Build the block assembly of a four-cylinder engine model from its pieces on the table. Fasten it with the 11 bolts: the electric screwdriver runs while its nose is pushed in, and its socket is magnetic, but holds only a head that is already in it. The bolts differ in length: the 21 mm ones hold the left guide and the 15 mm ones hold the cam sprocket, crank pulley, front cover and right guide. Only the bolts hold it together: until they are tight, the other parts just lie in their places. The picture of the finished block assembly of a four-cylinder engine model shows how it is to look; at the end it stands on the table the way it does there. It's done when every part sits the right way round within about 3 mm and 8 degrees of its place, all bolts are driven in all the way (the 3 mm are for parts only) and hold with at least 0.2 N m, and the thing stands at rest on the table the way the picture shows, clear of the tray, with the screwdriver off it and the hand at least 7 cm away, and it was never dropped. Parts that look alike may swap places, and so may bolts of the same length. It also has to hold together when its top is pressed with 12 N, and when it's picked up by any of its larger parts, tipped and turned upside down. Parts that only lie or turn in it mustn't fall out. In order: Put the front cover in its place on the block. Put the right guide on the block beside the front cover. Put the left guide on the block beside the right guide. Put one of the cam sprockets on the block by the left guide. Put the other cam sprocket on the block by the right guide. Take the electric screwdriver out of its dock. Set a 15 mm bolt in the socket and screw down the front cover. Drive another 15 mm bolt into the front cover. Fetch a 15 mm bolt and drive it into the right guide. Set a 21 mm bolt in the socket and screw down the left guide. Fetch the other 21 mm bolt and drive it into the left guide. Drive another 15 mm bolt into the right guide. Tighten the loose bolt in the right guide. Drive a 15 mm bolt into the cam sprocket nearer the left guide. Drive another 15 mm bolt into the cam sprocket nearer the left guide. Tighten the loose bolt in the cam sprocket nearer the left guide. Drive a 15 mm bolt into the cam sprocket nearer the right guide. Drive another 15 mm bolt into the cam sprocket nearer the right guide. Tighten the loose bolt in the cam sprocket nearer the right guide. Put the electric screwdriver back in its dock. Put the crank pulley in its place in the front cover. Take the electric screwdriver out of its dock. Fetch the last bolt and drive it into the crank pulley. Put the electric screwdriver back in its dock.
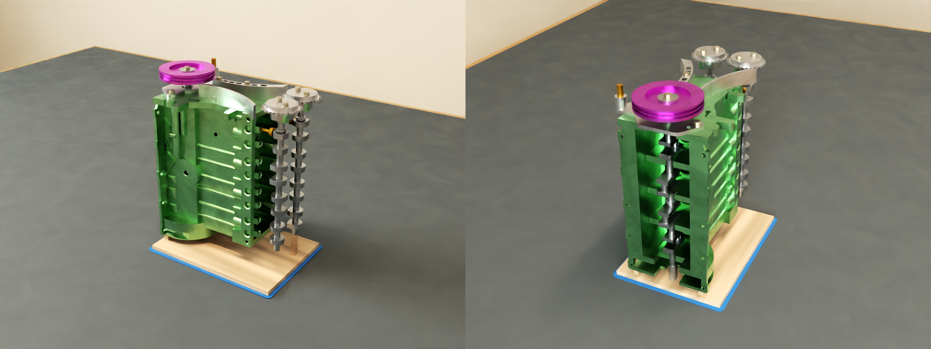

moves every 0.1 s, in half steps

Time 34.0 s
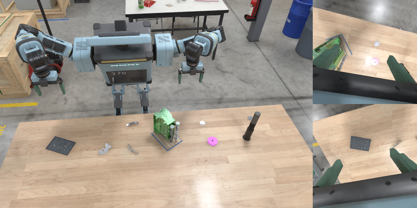C546 R367709467501600500600499509110e327662533 L549724506500600500600500509110e591684569

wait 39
R500498500 L500498500
R500488500 L500490500
R500472503e497480503 L500474500e499474504
R500458503497500500500e494462503 L500458503497500500500e499452507
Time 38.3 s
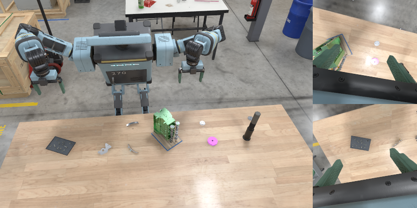C546 R367706467501600500600499509110e327661533 L549721506500600500600500509110e591682569

R500446503e497444506 L500446503e498434511
R500442503e502436504 L499442501e496424510
R499434501e503426506 L500434500e495414509
R500434500e502420507 L501434501499500499500e496408510
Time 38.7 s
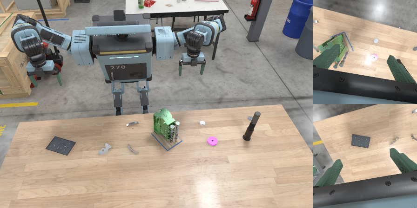C546 R367693468501600499600500509110e328648535 L549708507500600499600500509110e589666572

R500440500e499420504 L500440500e498408511
R500452500e496426502 L500452500e500416506
R500468497e494438497 L500466500501500501500e503430503
R501486496e493456493 L501484499e506450497
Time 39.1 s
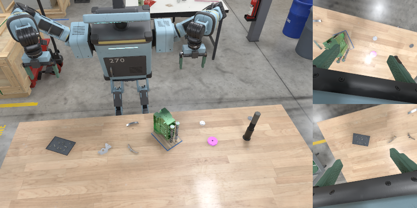C546 R367682468501600499600500509110e331635537 L549698507501600498600500509110e586650574

R500502494503500500500 L501500496501500501500
R500508494 L500506497
hold
hold
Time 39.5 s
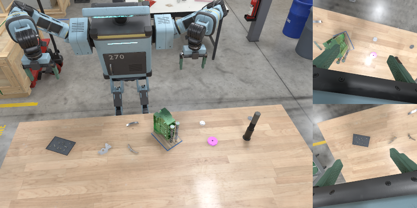C546 R367683467501600501600499509110e331633535 L549698506500600500600500509110e586647574

L500496503500500500500
L500498500
R500498500
hold
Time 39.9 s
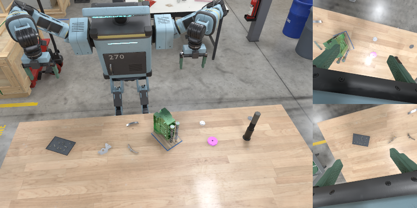C546 R367682467501600500600499509110e331633535 L549697506500600500600500509110e586647573

hold
hold
hold
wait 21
R499498501
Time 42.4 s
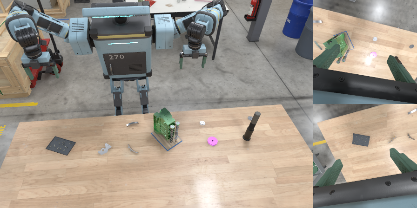C546 R367682467501600500600499509110e331633535 L549697506500600500600500509110e586647573

R493496502499502499500
R489494503497504500500
R483490506497506500500
R479488508496508499500
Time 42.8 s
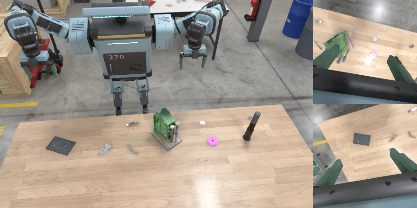C546 R365681468501600498600499506110e329633537 L549697506500600500600500509110e586647573

R475486509496508499500
R471484511496510499500
R468482511494512497500e484504529
R465482514493512496500
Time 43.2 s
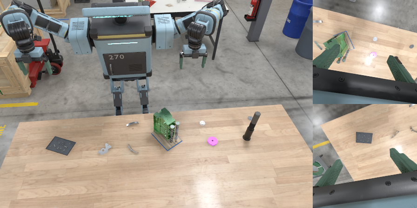C546 R358677470502600494600498499110e326635543 L549697506500600500600500509110e586647573

R464482518493514496500
R460484520493514496500e477516536
R457482520493514493500
R458484521493516493500
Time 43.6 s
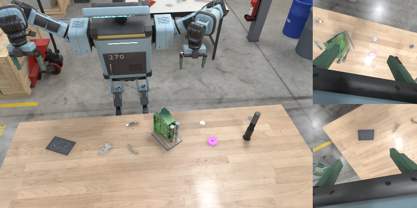C546 R350673474505599488599493489110e320639550 L549697506500600500600500509110e586647573

R460486523493516493500e476526538
R460490523491516492500
R460492526493516490500
R463494526493516490500e476538532
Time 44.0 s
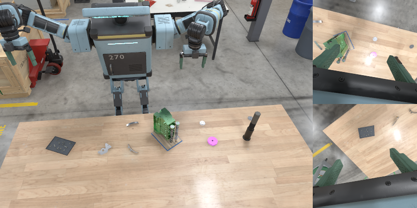C546 R341671479510598481596486477110e314646558 L549697506500600500600500509110e586647573

R465496523494514489500
R471500520492514488500
R474504517492512488500e478548521
R478506515492510488500
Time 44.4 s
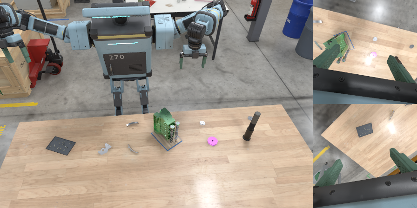C546 R334671484517595474592475469110e309656563 L549697506500600500600500509110e586647573

R483504512494510486500
R490506507494508486500
R494506503494506489500
R501506499494504489500e490550485
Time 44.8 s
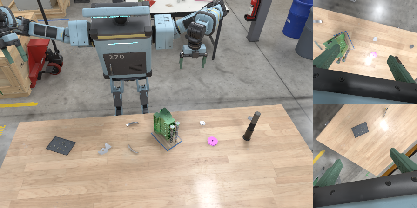C546 R332672485524592468587465465110e306668564 L549697506500600500600500509110e586647573

R507504495494504489500e491550478
R512502492494502489500e495546470
R519500488495500490500e497540465
R529508480498500490500
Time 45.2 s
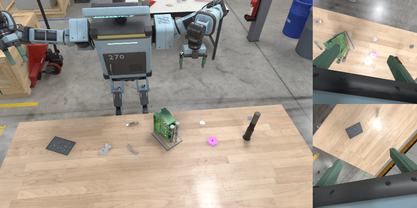C546 R334673484532588464583456465110e304678558 L549697506500600500600500509110e586647573

R541514473502502489500e505534447
R558536464512502490500e510536433
R570548456518504492500e514528432 Le500502500
R578552457520504494500e516516436
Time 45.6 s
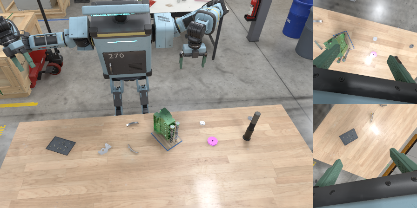C546 R345679477537588469579453461110e306684546 L549696506500600499600500509110e586646574

R585556464522504496500e519516433
R587542471520504499500e522504438
R581546477520504502500e525502444
R579542483517502502500e525498447
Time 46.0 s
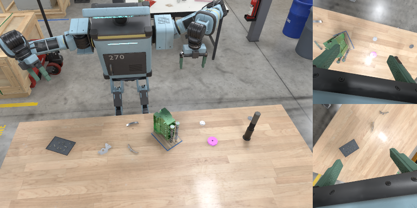C546 R363690470537591482577459451110e311687531 L549697506500600500600500509110e586647574

R576540486516502506500e525494449
R573540491516504509500e528492449
R569528496512504511500e528484455
R562532500510502512500e527484459
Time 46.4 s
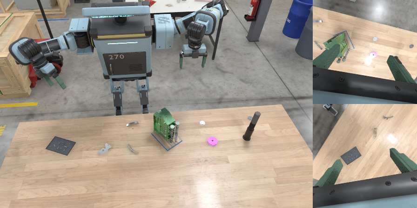C546 R379698468530595492578471445110e317684521 L549697506500600500600500509110e586647574

R558532502509502514500e528484461
R551526504508504512500e527480465
R544526505506504514500e526480469
R538524506506504514500e526482472
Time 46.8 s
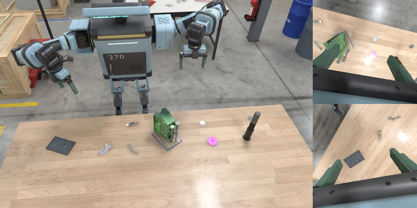C546 R391705469520598498579483441110e323681513 L549697506500600500600500509110e586647573

R534518507503504514500e525476476
R529522507503504514500
R524520506502504513500e520482481
R520514505502504510500
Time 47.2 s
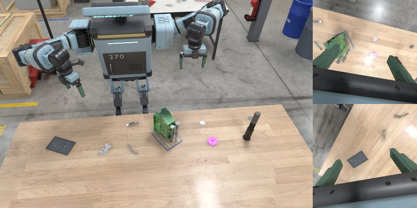C546 R397709470509600500579492439110e329676508 L549697506500600500600500509110e586647574

R516512506500504508500e514480488
R512514505500504508500
R507510504500502508500e512488492
R509504502500502506500
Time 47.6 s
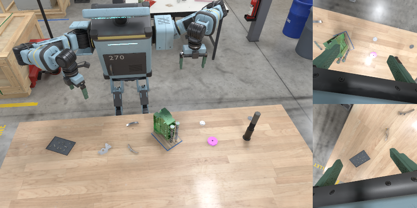C546 R400711471503600500577497436110e331673505 L549697506500600500600500509110e586647574

R506506503500502506500
R501510501
hold
hold
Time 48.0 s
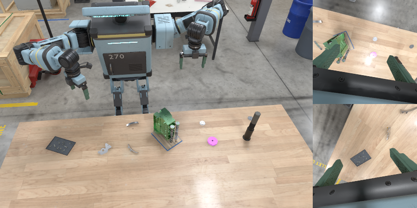C546 R401712471500600500577500436110e333673504 L549697506500600500600500509110e586646574

hold
hold
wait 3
L504500501500498500500
L507502501499494501500
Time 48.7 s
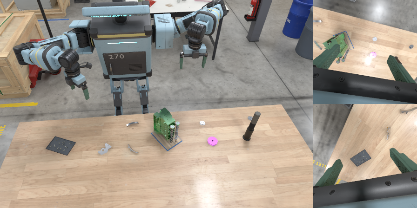C546 R401712471500600500577500436110e333673504 L549697506500600500600500509110e586647574

L511504502497490503500
L513504504499488504500
L514504505497486506500e508518515
Re499494501 L517506505499484507500
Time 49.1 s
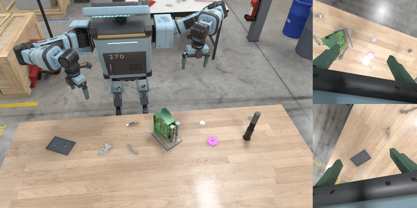C546 R401712471500600500577500436110e333673504 L552698507496600498598504519110e588650576

L519508506499482507500e511528518
L520512505498480509500e511530521
L520514505498478511500
L517516505499478513500e515540516
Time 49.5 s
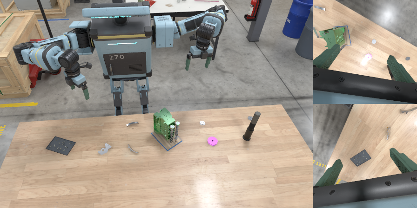C546 R401712471500600500577500436110e333672504 L556701508489599495593512534110e591658581

L514520502500476511500
L511522500501476514500
L506526497502478515500
L501528493502478515500e511552500
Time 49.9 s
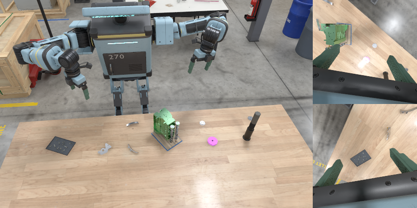C546 R401712471500600500577500436110e333672505 L558706508479598493584522550110e594669583

L494528492502480515500e510554493
L487528488505482515500e508556486
L481530482506484514500e506554476
L474530478506486514500
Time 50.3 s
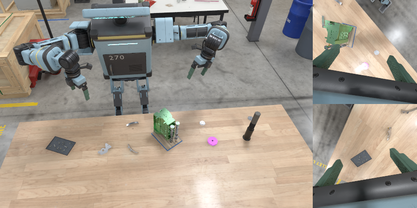C546 R401712471500600500577500436110e333673504 L555712505469595493574529561110e596681579

L468516476505488513500e501546463
L461526475509490511500e500546453
L458518469507492507500e497536448
R500506500 L452520469509494505500e494532442
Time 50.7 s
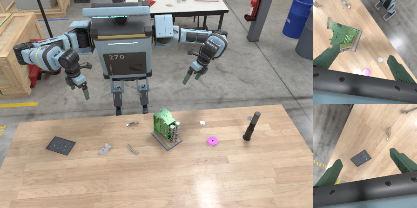C546 R401713471500600500577500436110e333672504 L546717499462593496567530568110e596690570

L449508469507496504500e491520440
L448508471507498501500e488512437
L445506471507498495500e485506434
L447498472505498494500e481496436
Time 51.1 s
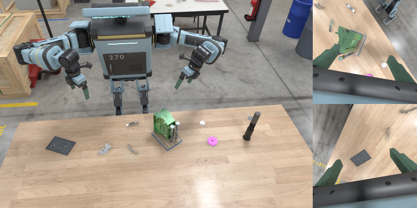C546 R401712471500600500577500436110e333672504 L536718493463593500566526570110e593693556

L449498475505500491500e479490437
L452498478505500488500e479484440
L457496479504498487500e479478443
L461492480502498486500e477472449
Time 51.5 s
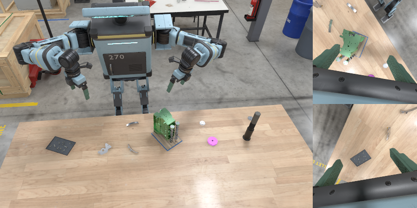C546 R401712471500600500577500436110e333672504 L525717487472596504567517572110e589690542

L465492484501498484500e476468453
L470490486499498483500e477464460
L474494487499496483500e479466461
L480488487498496485500e479464467
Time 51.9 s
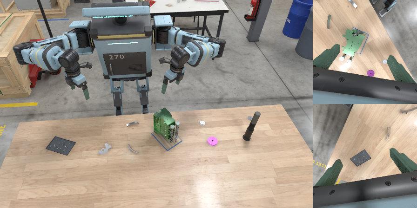C546 R401713471500600500577500436110e333672505 L519715484484599503567508574110e583683533

L483492489498496485500e479468473
L487488491497496486500
L490492490498496487500e482470481
L493496493498496487500
